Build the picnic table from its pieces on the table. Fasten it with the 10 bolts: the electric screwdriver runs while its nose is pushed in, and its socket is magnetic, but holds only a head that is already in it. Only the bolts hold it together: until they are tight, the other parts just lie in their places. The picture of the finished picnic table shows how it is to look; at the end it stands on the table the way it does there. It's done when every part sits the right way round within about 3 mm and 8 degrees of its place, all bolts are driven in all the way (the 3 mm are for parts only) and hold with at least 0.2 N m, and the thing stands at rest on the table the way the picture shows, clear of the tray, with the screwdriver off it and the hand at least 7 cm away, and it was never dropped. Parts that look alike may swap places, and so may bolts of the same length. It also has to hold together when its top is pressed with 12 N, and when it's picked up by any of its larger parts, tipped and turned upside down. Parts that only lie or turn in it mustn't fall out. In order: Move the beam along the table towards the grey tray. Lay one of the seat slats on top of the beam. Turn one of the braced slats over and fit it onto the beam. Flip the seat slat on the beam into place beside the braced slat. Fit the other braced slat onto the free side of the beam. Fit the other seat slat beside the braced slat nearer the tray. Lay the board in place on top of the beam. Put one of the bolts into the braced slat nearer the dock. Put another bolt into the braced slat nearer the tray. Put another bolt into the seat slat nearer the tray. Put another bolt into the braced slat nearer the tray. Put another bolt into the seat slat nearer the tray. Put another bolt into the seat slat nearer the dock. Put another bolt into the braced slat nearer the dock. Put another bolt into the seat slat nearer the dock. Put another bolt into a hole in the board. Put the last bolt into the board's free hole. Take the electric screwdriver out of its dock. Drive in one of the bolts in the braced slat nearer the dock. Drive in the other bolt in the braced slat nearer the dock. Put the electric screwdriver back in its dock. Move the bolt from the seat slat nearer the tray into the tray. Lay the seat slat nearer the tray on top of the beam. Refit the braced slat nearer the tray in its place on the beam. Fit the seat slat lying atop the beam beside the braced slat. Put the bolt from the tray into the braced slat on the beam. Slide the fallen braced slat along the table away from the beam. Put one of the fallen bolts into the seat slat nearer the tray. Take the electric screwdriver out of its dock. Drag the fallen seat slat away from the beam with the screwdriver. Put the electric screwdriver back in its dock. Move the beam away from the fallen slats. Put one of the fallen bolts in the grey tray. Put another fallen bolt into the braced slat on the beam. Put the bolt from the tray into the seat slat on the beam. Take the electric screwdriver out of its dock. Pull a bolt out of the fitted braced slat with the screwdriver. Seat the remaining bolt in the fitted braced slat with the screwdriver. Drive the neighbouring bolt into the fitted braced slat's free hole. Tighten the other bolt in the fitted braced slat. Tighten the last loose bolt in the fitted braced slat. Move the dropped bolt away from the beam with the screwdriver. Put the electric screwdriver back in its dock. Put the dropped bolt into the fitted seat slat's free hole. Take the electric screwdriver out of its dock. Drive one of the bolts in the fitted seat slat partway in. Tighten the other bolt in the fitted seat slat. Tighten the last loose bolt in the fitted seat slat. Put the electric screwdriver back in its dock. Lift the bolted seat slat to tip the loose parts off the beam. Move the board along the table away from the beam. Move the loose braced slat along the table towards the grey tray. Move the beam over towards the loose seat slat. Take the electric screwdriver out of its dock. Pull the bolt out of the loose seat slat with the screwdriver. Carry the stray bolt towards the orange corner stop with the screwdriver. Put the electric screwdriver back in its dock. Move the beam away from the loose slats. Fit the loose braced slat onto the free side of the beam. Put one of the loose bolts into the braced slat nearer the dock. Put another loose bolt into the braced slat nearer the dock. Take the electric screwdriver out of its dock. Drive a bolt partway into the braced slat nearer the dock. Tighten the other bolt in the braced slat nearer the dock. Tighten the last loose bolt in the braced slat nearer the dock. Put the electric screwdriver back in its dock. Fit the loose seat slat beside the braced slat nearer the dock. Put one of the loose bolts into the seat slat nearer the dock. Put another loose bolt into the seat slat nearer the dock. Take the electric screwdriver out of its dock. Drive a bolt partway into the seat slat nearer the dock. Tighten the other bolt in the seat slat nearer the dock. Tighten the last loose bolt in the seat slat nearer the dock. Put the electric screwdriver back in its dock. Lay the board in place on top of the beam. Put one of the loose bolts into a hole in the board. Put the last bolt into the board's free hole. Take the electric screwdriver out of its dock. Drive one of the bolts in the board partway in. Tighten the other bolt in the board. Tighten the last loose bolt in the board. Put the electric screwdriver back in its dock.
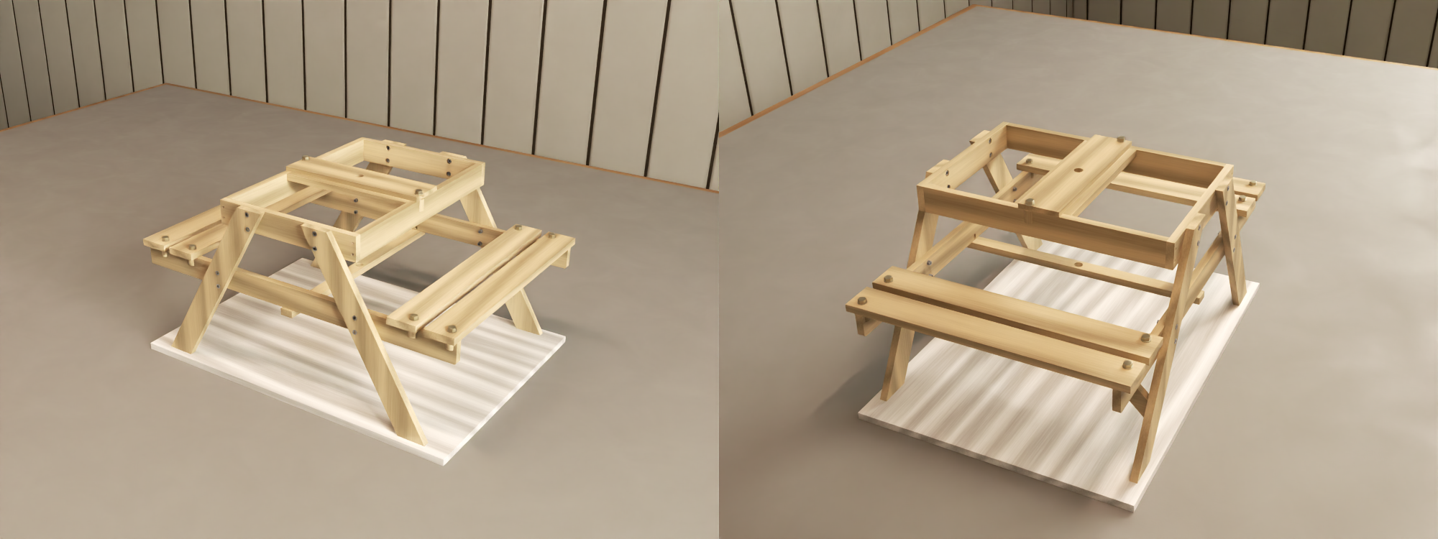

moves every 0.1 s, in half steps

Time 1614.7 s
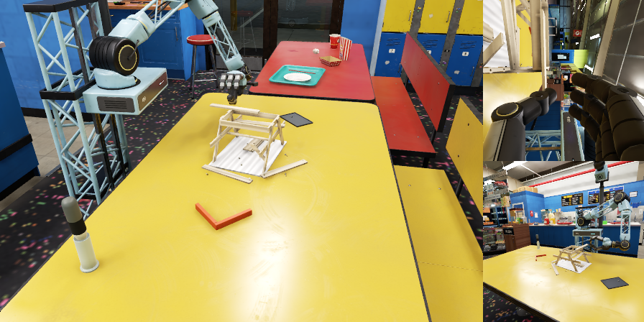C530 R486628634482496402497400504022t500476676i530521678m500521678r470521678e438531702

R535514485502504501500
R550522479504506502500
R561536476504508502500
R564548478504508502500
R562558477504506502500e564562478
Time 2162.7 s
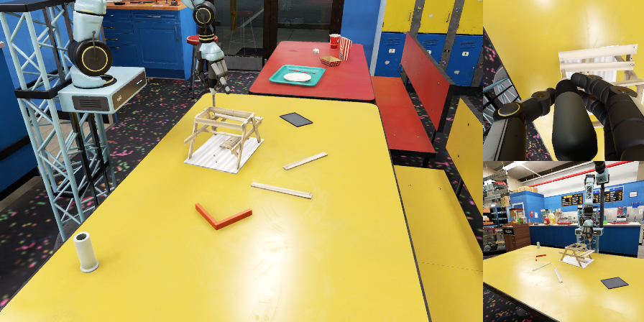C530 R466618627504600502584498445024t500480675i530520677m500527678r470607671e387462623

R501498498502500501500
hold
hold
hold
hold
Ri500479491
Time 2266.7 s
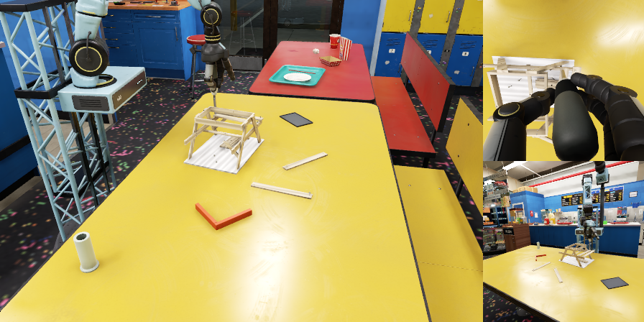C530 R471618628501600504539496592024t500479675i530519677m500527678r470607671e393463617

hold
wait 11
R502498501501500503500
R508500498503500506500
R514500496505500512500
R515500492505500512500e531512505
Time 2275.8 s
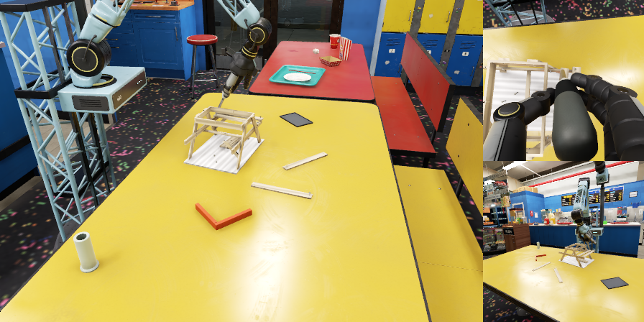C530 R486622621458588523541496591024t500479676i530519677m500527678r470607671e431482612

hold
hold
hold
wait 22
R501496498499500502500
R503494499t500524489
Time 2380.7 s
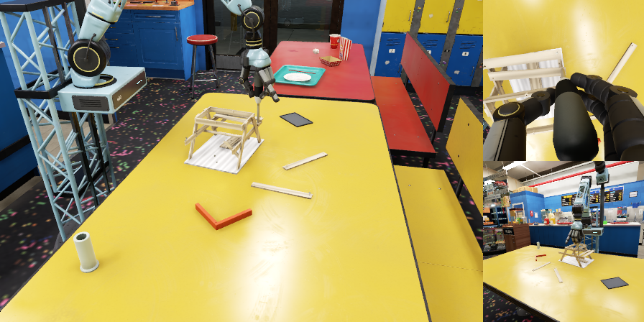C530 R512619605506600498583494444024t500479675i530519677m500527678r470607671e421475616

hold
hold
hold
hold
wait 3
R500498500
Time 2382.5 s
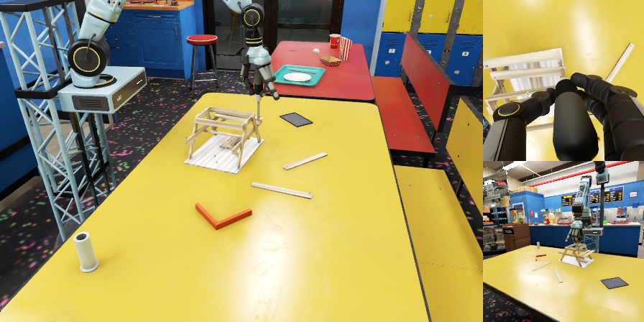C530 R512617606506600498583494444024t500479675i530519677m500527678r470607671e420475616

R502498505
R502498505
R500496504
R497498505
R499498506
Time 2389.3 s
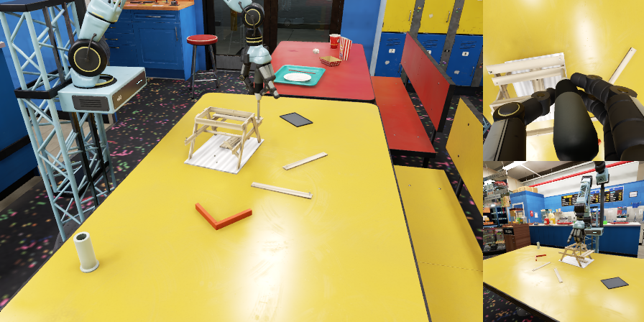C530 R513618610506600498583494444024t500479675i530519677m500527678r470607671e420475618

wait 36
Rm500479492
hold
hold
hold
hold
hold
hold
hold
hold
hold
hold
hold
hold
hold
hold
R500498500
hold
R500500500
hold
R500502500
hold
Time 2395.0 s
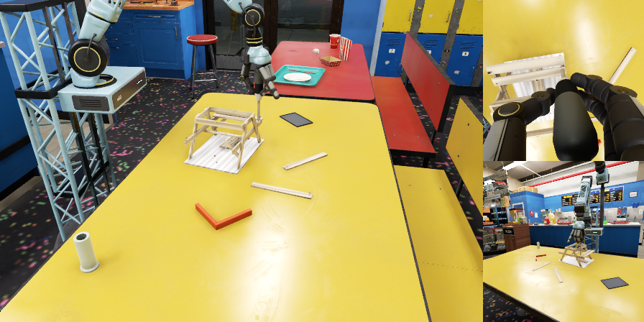C530 R513618610506600498583494444024t500479675i530519677m500526678r470607671e420475618

R498500499
hold
hold
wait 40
R500500500500498500500
R502498501499478502500m500479493
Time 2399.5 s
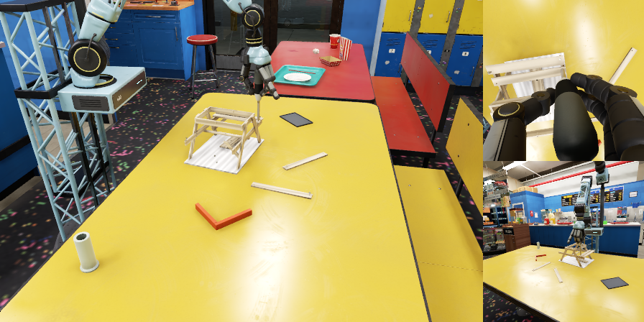C530 R513618610506600498583494444024t500479675i530519677m500526678r470607671e420475618

R503498499497454501500
R505498496498440499500
R505498496500436500500
R506498497498438499500
R505498498498438499500
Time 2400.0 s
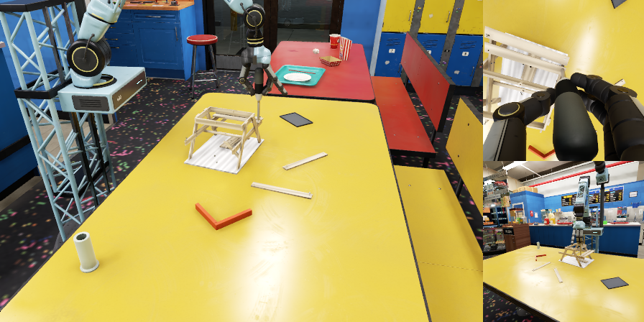C530 R514618610506600500600494494024t500479675i530519677m500526678r470607671e421475612

R504498500500438500500
R505498498500438500500
R505498498500438500500i500480491
R504500500500438500500
R507500499500438500500
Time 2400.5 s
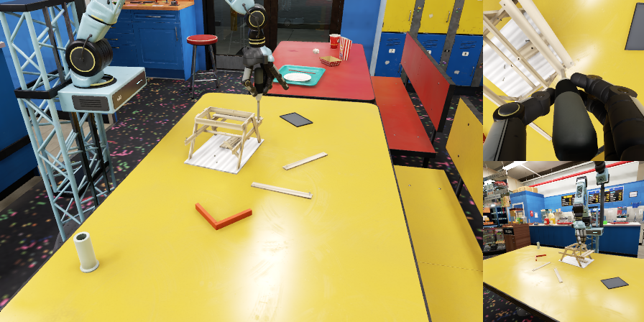C530 R515618610506600502586494551024t500479675i530519677m500526678r470607671e422476604

R506498501502438501500
R505498503502438501500
R504498502500436500500
R505498503500438500500
R505500503500438500500e509510480
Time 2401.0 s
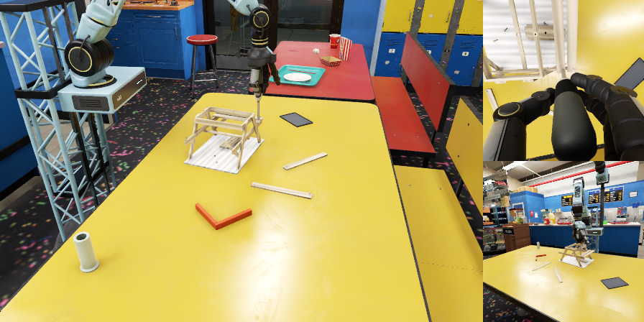C530 R517618610503600505542494590024t500479675i530519677m500526678r470607671e425478596

R504500505502438501500
R502498508502438501500
R503500506500438500500
R502500505500438500500
R501500507500438500500
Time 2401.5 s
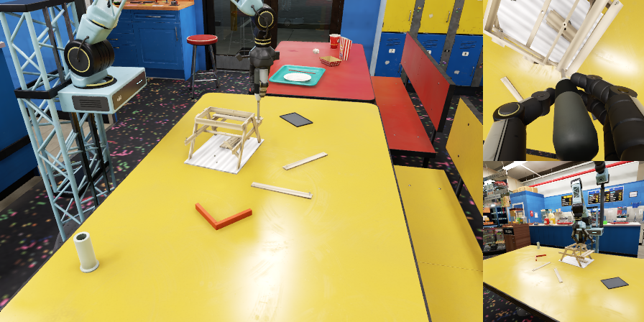C530 R518618611499600506490494599024t500479675i530519677m500526678r470607671e427480590

R500500504500438500500
R499500506502438501500
R499500506502438501500
R499500506500438500500
R496498507500440500500
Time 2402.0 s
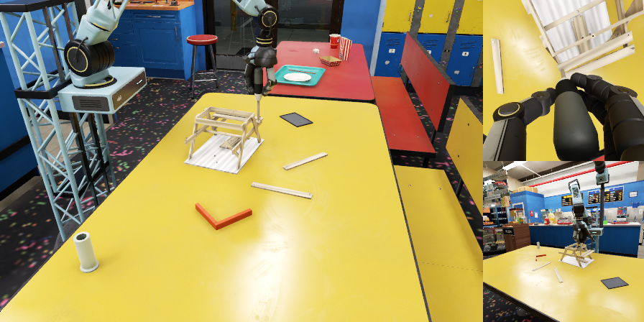C530 R518618613496600505432494573024t500479675i530519677m500526678r470607671e429483584

R498498504500480500500
R502500496500532500500
R501500494500558500500
R501500494502564501500
R499500493502564501500
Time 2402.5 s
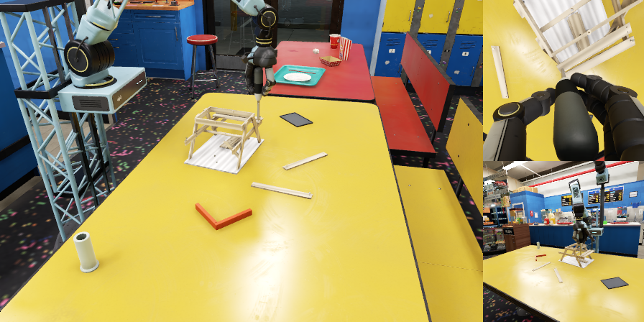C530 R518618613497600505444494583024t500479675i530519677m500526678r470607671e428482586

R499500493499564502500
R499500493499562502500
R498500495500562500500
R497500494500562500500
R496498495500562500500
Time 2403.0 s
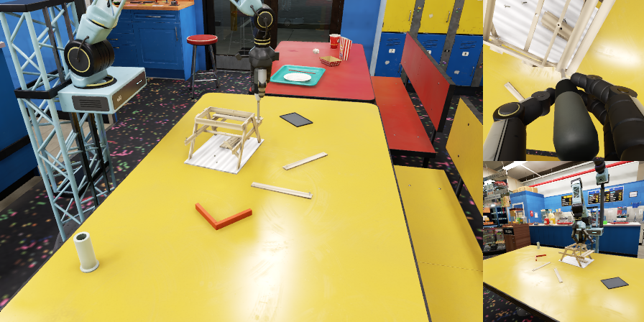C530 R518618611501600506507494600024t500479675i530519677m500526678r470607671e426480592

R496500495500562500500
R496500495500562500500
R495500497500562500500
R495500497500562500500
R494500494500562500500
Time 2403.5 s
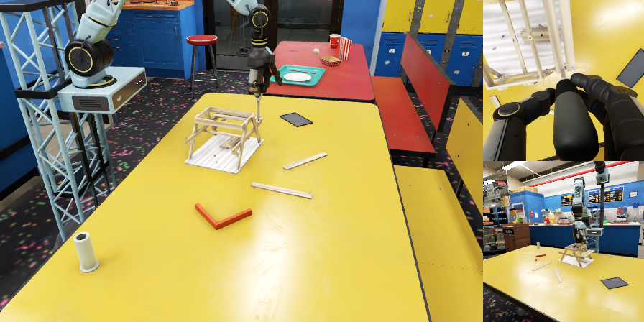C530 R517618610504600505557494582024t500479675i530519677m500526678r470607671e423477599

R495500497500562500500
R494500499500562500500
R491500500500562500500
R491500500500562500500
R496500500500562500500
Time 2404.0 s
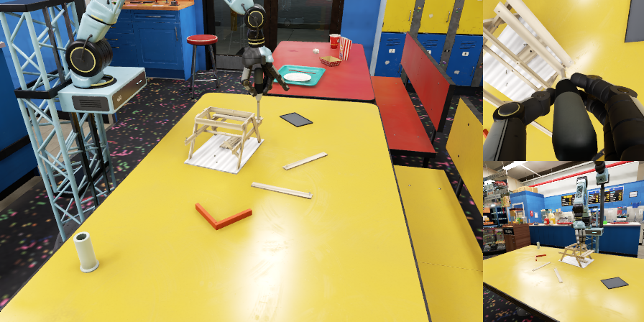C530 R515618609506600502593493536024t500479675i530519677m500526678r470607671e421475606

R495500502500564500500i500480492
R494500503500562500500e500500538
R494500503500562500500
R495500504500562500500
R495500504500562500500
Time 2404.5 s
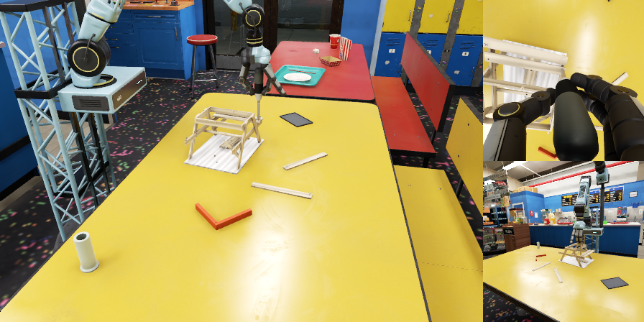C530 R514618610506600498597493477024t500479675i530519677m500526678r470607671e420475615

R495500504500560500500
R498500504500540500500
R499500502500516500500
R501500498
hold
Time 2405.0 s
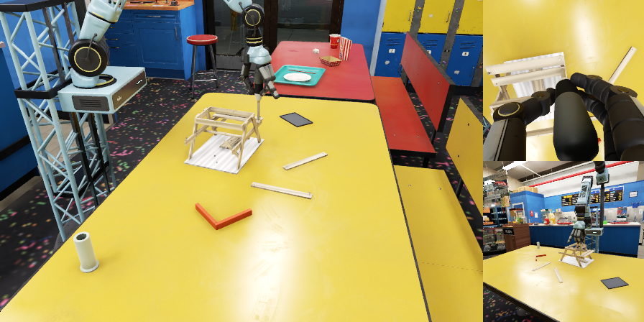C530 R513618611505600497582494444024t500479675i530519677m500526678r470607671e420475620

hold
hold
hold
hold
hold
hold
hold
hold
hold
Rt500524490
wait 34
R500498500
hold
hold
hold
hold
hold
hold
hold
hold
hold
hold
hold
hold
hold
hold
hold
hold
R498498499
hold
hold
Rt500524489
R500496500
hold
hold
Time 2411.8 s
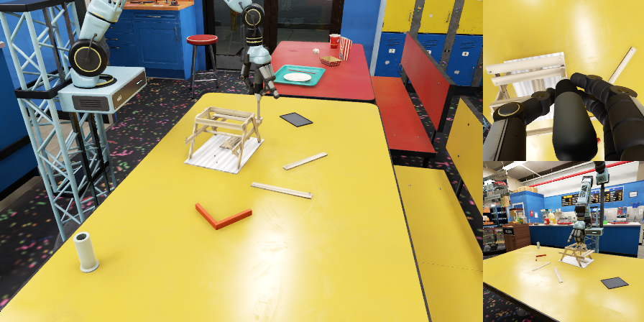C530 R513618611505600496583494444024t500479675i530519677m500526678r470607671e420475620

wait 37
Rt500525488i500482493
R498498499
hold
hold
hold
hold
hold
hold
hold
hold
hold
hold
hold
hold
hold
hold
hold
hold
R498500499
hold
Rt500525488
hold
hold
R500500500499500502500
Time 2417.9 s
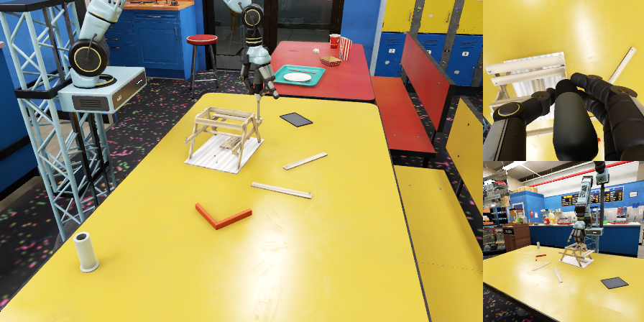C530 R513618610505600496583494444024t500479675i530519677m500526678r470607671e420475620

hold
hold
R498500499
hold
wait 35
R500500500500492500500
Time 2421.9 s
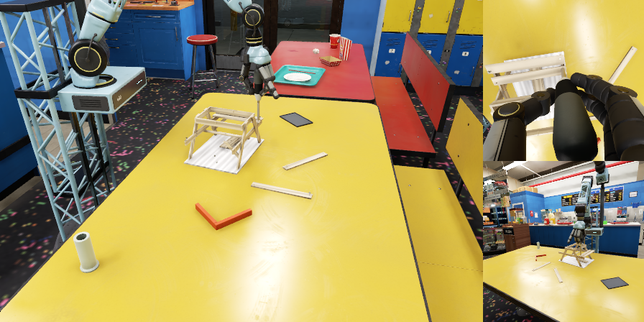C530 R513618610505600496583494445024t500479675i530519677m500526678r470607671e420475620

R504500497500468500500
R506500494499448502500
R506500494499440502500
R506500497499438502500
R505500498499438502500
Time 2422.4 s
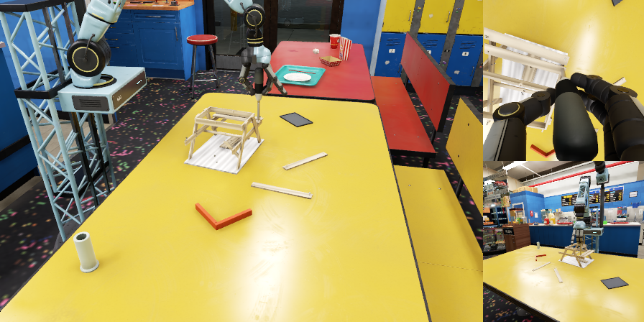C530 R514618610506600498599494486024t500479675i530519677m500526678r470607671e421475614

R506500497499438502500
R505500498500440500500
R505500498500440500500
R505502498500438500500
R506502501500438500500
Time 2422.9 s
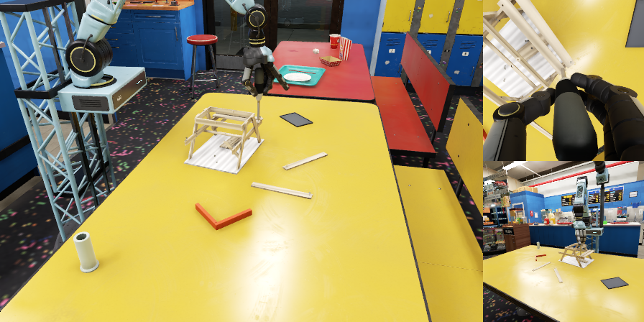C530 R516618609506600502587494548024t500479675i530519677m500527678r470607671e422476606

R506500501500438500500
R505500503500440500500
R505502503500440500500
R505502503500438500500
R504500502500438500500
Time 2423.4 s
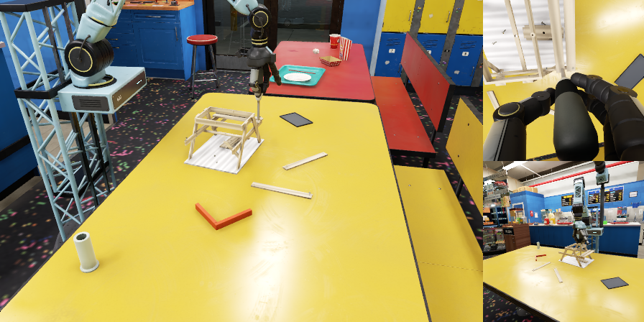C530 R517618610504600505546494589024t500480675i530519677m500527678r470607671e424477598

R503500504500440500500
R504500505500440500500
R504500505500438500500
R502500505500438500500
R502500505500440500500
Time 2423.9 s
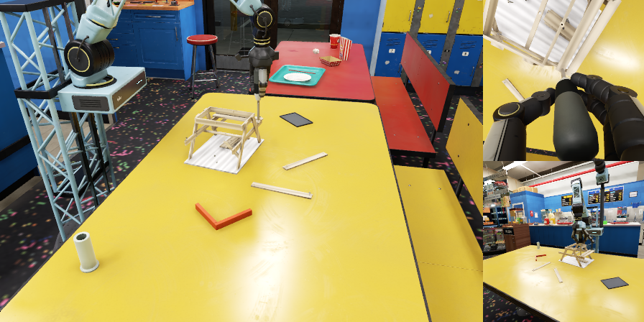C530 R518618612500600506489494599024t500480675i530519677m500527678r470607671e426480591

R502502505500440500500
R502502505500438500500
R499502506500438500500
R498502508500438500500
R499502506500440500500
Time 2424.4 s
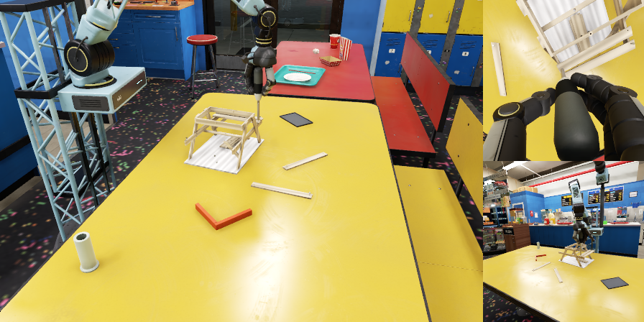C530 R518618613497600505436494576024t500480675i530519677m500527678r470607671e428482585

R498502504500456500500
R501502498501502498500
R502502496501544498500
R502502496500562500500
R501502494500566500500
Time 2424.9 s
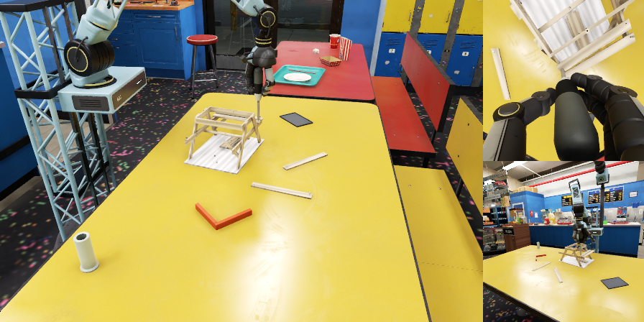C530 R518618613498600506453494588024t500480675i530519677m500527678r470607671e428482585

R499502493500564500500
R498500492500564500500
R498502495500564500500
R498502495500564500500
R497502494500562500500
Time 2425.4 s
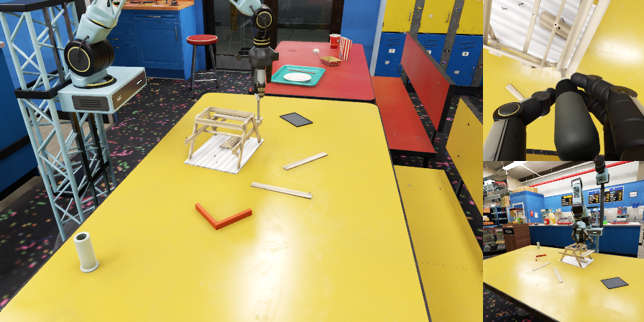C530 R518618611502600506512494599024t500480675i530519677m500527678r470607671e426479592

R497500494498562499500
R496500495498564499500
R495502497500564500500i500481493
R496502495500562500500
R496500495498562499500
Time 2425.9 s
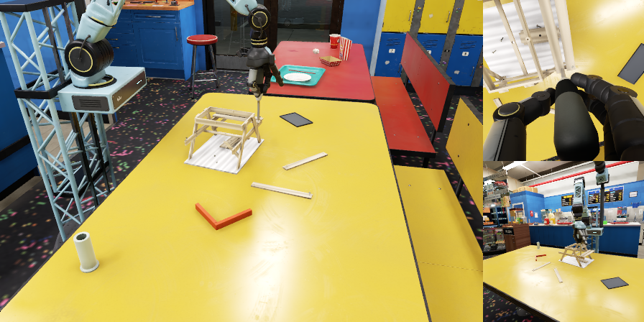C530 R517618610505600504566494575024t500480675i530519677m500527678r470607671e424477599

R493502496498562499500
R492502498500562500500
R494502499499562502500
R494502499499562502500
R493502501497562501500
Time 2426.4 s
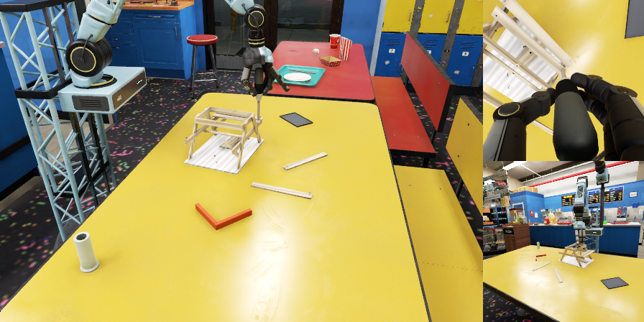C530 R515618609506600501597494525024t500480675i530519677m500527678r470607671e422476607

R493502501498562499500
R494502503500564500500
R494502503499564502500
R494502503499562502500
R495502504499562502500
